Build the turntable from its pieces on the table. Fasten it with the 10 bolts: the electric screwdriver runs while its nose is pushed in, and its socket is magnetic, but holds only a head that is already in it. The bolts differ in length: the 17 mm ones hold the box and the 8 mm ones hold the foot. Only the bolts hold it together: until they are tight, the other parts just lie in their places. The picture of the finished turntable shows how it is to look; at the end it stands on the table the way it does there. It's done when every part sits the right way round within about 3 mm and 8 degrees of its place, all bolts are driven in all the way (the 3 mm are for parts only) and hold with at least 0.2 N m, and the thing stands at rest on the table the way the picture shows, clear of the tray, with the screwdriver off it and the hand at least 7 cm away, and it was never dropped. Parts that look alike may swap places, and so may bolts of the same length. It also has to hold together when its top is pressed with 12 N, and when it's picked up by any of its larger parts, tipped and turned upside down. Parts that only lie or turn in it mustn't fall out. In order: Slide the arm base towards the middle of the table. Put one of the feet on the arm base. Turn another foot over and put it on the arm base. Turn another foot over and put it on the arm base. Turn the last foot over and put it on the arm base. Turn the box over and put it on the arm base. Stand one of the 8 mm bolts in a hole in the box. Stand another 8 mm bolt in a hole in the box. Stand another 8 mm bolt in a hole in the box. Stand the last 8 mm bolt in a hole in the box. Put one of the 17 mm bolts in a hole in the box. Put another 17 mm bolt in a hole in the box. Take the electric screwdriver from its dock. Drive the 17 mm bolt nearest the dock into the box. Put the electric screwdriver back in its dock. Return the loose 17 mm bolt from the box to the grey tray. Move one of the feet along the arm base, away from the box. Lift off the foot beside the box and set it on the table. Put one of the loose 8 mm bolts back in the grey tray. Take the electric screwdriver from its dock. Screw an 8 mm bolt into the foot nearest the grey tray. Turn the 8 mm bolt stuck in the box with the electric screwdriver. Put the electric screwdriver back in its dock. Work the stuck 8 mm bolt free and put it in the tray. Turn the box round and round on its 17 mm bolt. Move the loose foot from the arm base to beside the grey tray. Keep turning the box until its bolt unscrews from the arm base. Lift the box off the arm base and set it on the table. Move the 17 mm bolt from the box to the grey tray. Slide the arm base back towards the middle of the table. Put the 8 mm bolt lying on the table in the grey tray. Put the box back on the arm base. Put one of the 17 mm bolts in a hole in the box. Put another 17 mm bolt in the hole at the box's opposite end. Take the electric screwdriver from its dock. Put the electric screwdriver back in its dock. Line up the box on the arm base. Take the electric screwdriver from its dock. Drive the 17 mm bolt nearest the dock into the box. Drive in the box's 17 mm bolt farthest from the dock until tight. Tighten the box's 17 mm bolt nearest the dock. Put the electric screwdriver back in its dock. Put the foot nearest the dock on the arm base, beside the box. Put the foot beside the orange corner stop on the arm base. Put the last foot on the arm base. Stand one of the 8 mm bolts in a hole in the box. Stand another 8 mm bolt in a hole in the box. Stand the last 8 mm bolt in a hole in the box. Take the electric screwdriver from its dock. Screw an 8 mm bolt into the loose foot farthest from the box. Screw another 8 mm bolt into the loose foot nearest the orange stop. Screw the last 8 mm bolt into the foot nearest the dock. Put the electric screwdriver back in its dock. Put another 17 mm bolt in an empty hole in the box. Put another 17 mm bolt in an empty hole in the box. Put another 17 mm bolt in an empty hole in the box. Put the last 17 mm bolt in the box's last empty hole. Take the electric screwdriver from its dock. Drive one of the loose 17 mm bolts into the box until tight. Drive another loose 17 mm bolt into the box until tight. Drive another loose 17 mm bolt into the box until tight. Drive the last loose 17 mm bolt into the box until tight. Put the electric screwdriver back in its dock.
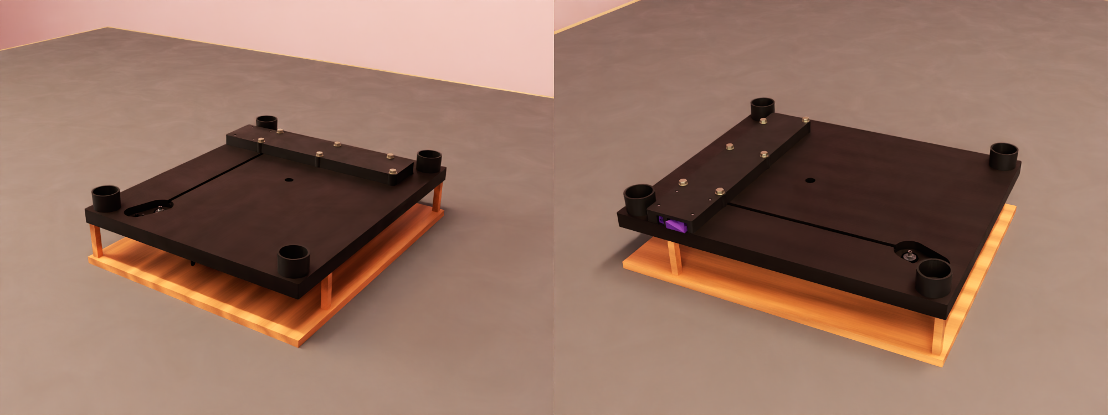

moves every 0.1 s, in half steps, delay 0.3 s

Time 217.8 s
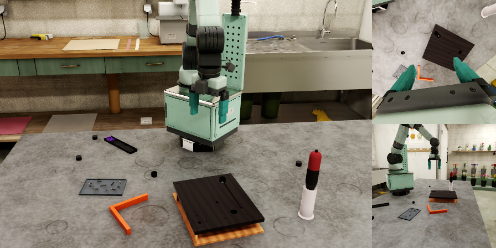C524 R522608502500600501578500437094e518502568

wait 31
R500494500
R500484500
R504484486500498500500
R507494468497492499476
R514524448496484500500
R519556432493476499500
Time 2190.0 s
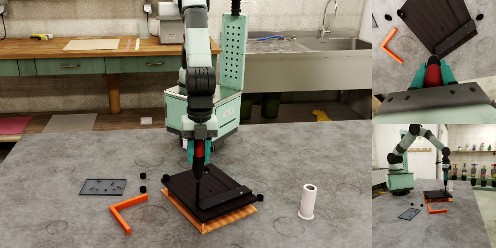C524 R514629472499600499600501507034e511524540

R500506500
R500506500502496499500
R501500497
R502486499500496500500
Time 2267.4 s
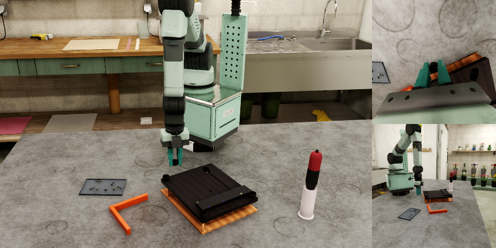C524 R501665531499600501599500517022e503525540

R595488502500514500500
R570506502500508500500
R539524501500504500500
R514522501
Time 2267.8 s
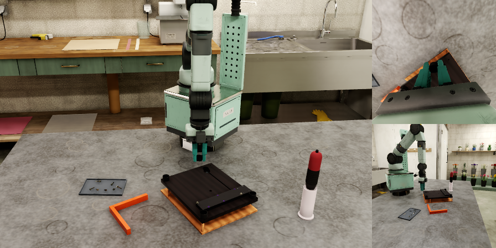C524 R522661531500600501600500505022e521521542

hold
R500500500
hold
hold
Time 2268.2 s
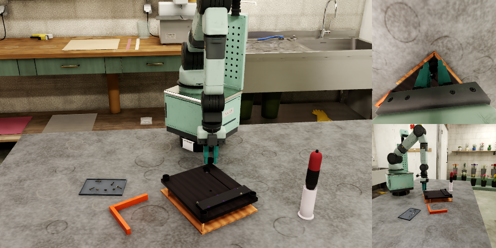C524 R527664532500600501600500503022e526524540

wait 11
R500502500
R497510499
R497516499
R499516498
R500514500
R500510500
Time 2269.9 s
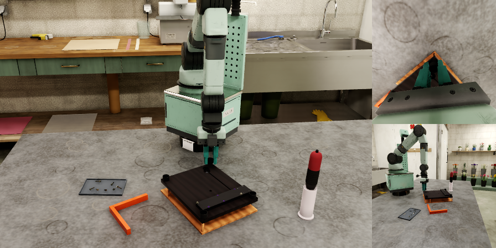C524 R527665531500600501600500503022e526526538

hold
R500502500
hold
hold
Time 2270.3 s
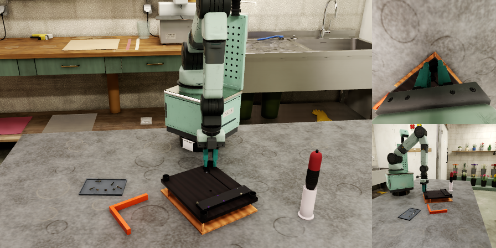C524 R527667531500600501600500503022e526527537

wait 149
R500498500
R500496500
R501496502
R503500501
hold
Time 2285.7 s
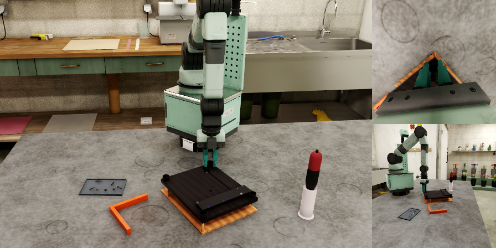C524 R527667531500600501600500503022e526527537

R500502500
R500502500
hold
R500502500
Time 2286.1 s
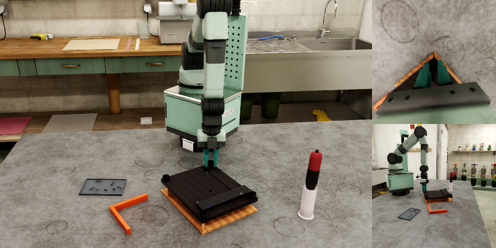C524 R527667531500600501600500503022e526527537

hold
hold
hold
hold
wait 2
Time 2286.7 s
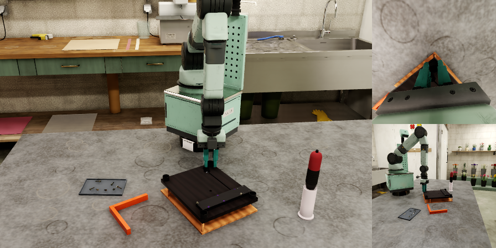C524 R527667531500600501600500503022e526527537

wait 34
R500500500500500500514
R500500500500500500507
hold
hold
hold
R500498500
R500494500
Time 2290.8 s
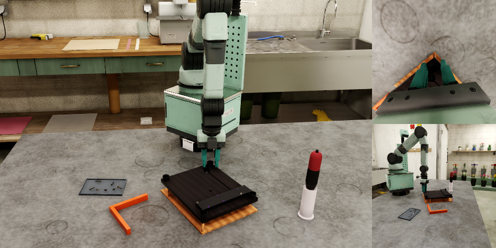C524 R527667531500600501600500503029e526527537

R500488500
R500482500
R489474497503498498500
R472468495510494497504
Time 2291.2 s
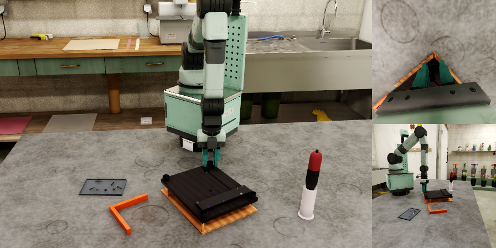C524 R527666531500600501600500503029e526526538

R445476487519488494500
R419492482529482491500
R400502478535476489500
R396506478537472488500
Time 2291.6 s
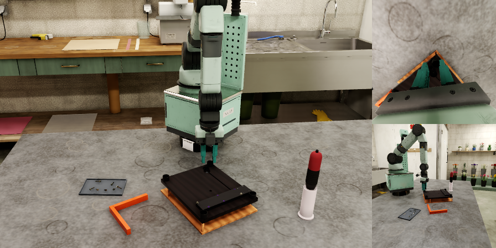C524 R523661531501600505600498506032e518522541

R396508478536468491500
R395508476536466496500
R394508475535462501500
R390510475532458505500
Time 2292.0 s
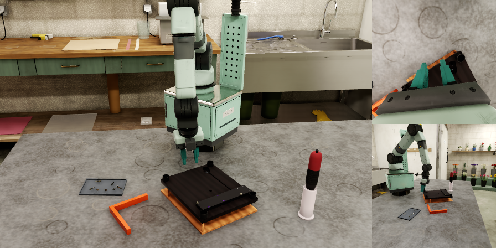C524 R503661526506595530597487522033e497530536

R390512475527456512500
R394512475522456519500
R396512474518454524500
R393510473516454528500
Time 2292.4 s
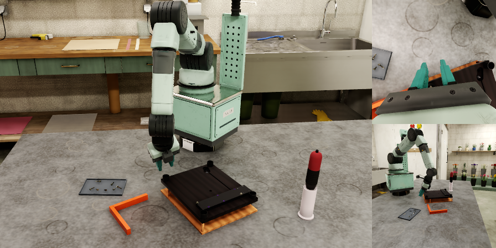C524 R481663521494585552588479544033e492543530

R393510473511454533500
R396510474508458535500
R400512474505462534500
R406512475504466532500
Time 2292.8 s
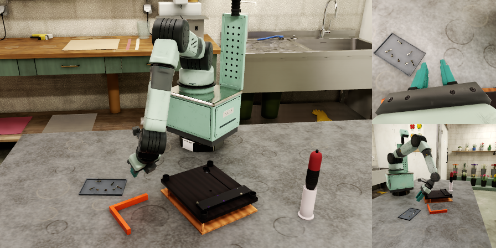C524 R459665516463574556573485567033e496554524

R427520481502474524500
R455528489500484516500
R478524494498490508500
hold
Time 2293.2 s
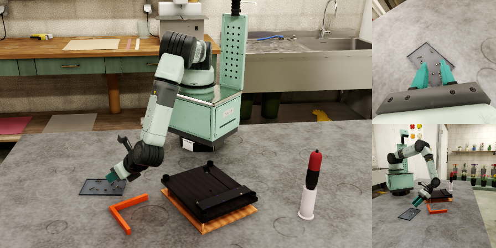C524 R438667511435560547556496583033e500564520

hold
hold
hold
hold
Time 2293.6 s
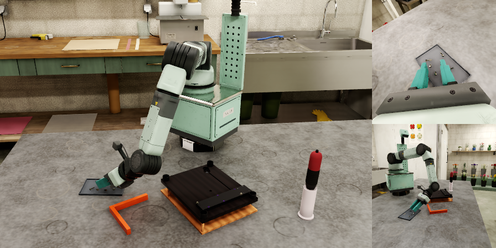C524 R434671510430557542551499586033e501568519

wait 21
R500502500501500502482
R501508497500498500500
R504518495500494500500
R504522495500492500500
R503520498
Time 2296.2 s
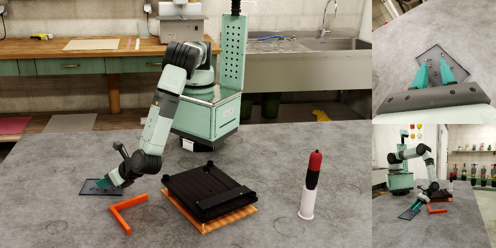C524 R434671510429557542551499586026e502569519

R502514499
R501510497
hold
hold
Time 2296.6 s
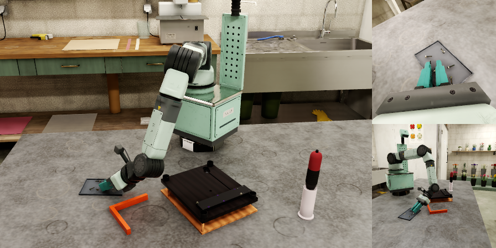C524 R435675509428557539548499588015e503572518

R500500500500500500486
hold
hold
hold
hold
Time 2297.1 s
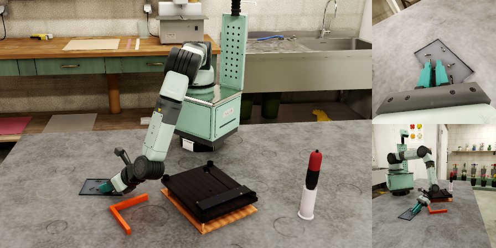C524 R435676509428557539548499588015e503572518

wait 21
R500492500
R503480501
R516466496493500499500
R536458491486500499500
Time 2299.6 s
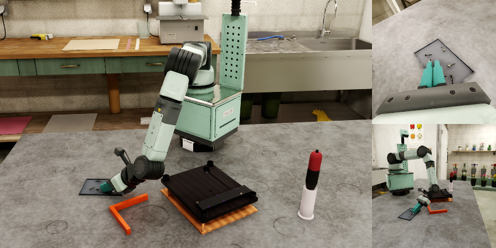C524 R435676509428557539548499588006e503572518

R566462483475500496500
R590472477464500493500
R604478473455500489500
R606480472450502485500
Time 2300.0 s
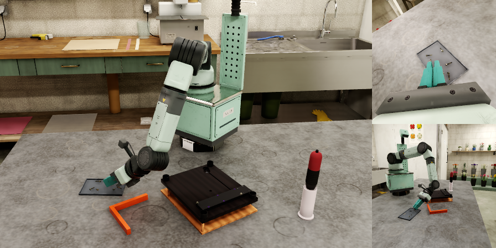C524 R442668507428561533547508588006e509561519

R604482473449504478500
R606482472448506472500
R604484473449510467500
R606484472451512461500
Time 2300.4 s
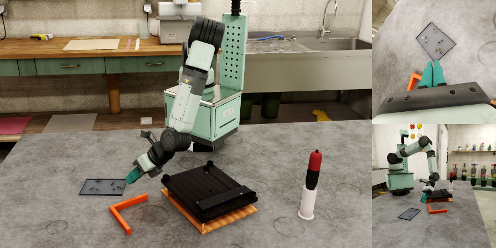C524 R464664501436576509550533580006e524547525

R606484472457512456500
R607482470462514453500
R607482470470514450500
R605484471477514451500
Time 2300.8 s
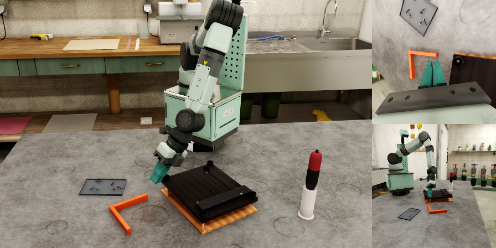C524 R488660495461590482569541560006e536536533

R607484470484514452500
R602484470489512456500
R601482468493510458500
R594486472497508465500
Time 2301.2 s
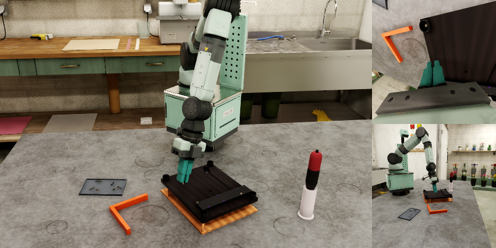C524 R507658490486595471584526547006e528527538

R569502480499506478500
R547516485501504486500
R524516493
hold
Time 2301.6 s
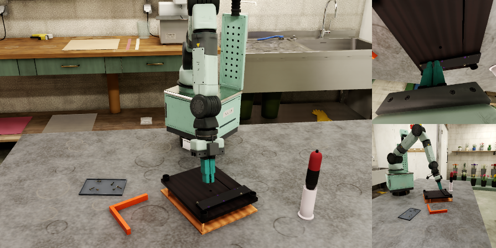C524 R527656484508594468591506541006e517526538

hold
hold
hold
hold
hold
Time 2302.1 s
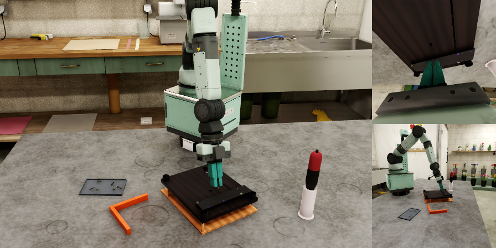C524 R529657483510594468591504540006e516528536

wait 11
R500506500
R501516502497500499500
R501522502497502499500
R503522501
R500518500
R500516500
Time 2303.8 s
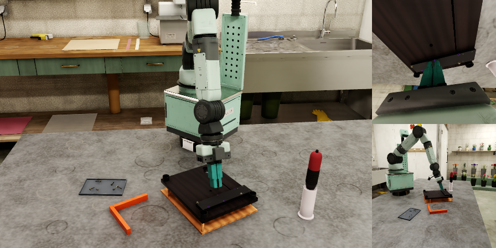C524 R529660484510594467592504540006e520530535

R500512500
R500508500
hold
R500502500
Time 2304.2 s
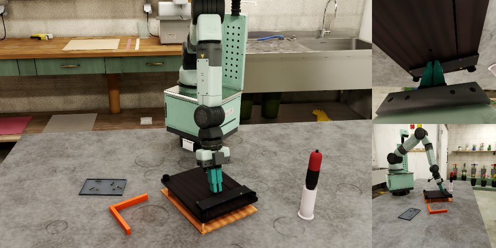C524 R529663484510594467592504540006e522532533

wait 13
R500502500
hold
R500504500
hold
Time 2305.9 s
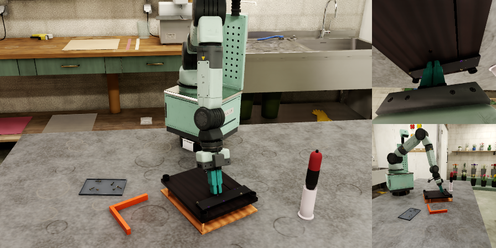C524 R529664484510594467592504540006e522533533

hold
hold
hold
hold
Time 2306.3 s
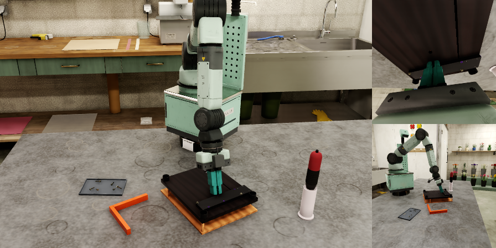C524 R529664484510594467592505539006e523533532

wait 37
R502500499500500500515
R502500499500500500505
hold
hold
hold
hold
hold
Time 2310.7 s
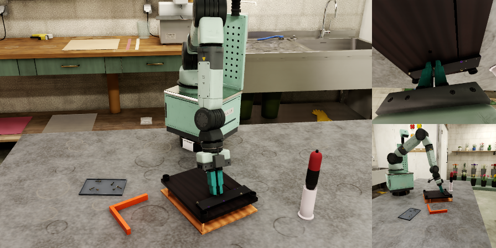C524 R529664484510594467592505539011e523533532

R498498501
R498494501
R500486500
R500482500
R500478500
R500476500
R488472502499500503500
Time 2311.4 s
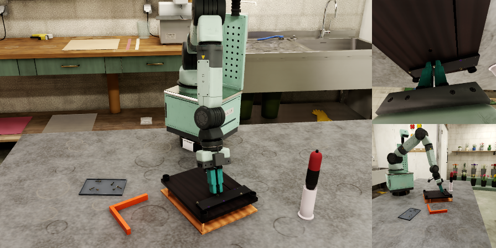C524 R529662484510594467592505540011e521531534

R468472509501500506521
R436482517504498516500
R414500526508498526500
R399512529510498534500
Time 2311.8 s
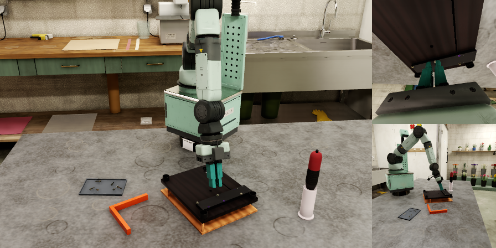C524 R526657484508594467592506539011e518527537

R395516529513496536500
R395514529519496538500
R395512529524496539500
R395512529530496541500
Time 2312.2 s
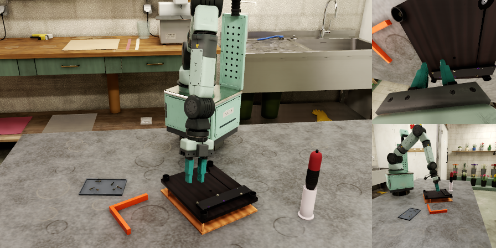C524 R507658490488596474588523543032e522527537

R396512527533496539500
R396514527540498535500
R398512527543498531500
R397512528547500526500
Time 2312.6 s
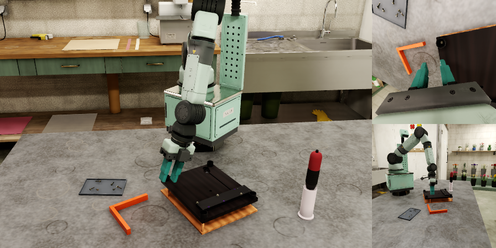C524 R485660496463592492578536551032e521532533

R398512527549500523500
R397512526548500516500
R399514525548502512500
R396516527546504508500
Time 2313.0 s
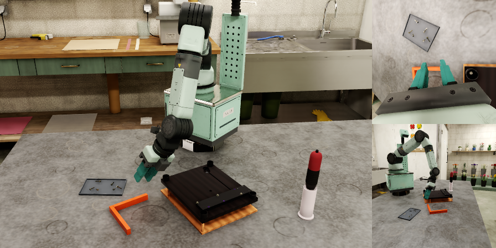C524 R463663502446581521571531563032e509543526

R397516526544504505500
R401514524539504503500
R409516521532504500500
R432522518522504499500
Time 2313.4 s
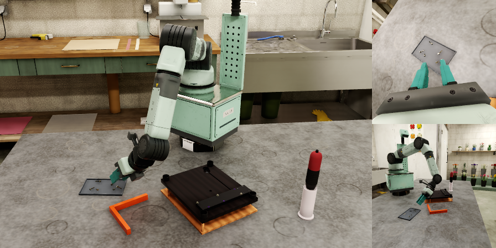C524 R440666508443565550571510569032e496559522

R457530513513502499500
R481524504
R494510501
hold
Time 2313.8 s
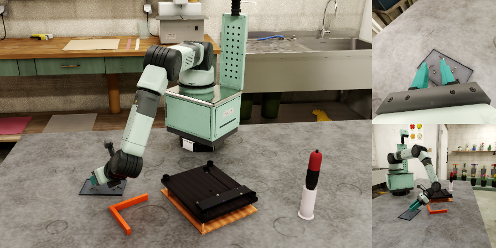C524 R428670511444558560573500568032e486574522

hold
hold
hold
hold
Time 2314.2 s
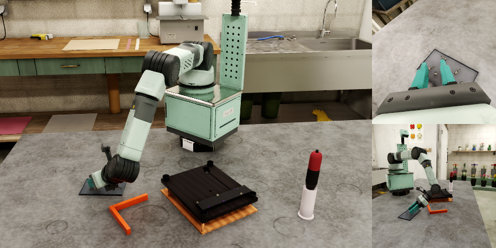C524 R427671511444557560573500569032e486575521

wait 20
R500504500503498501482
R503514496503492501500
R504522495501486502500
R503520496
R501516497
R497512499
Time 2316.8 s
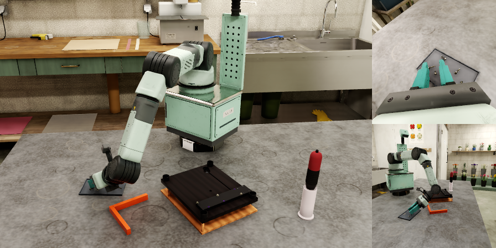C524 R428673510442557558570499571015e488577521

R500508500
R500504500
R500502500500498500486
hold
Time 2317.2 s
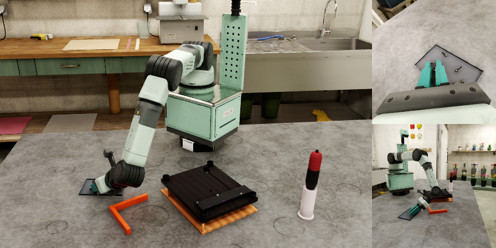C524 R428676510440556556568500573014e488579521

hold
hold
hold
hold
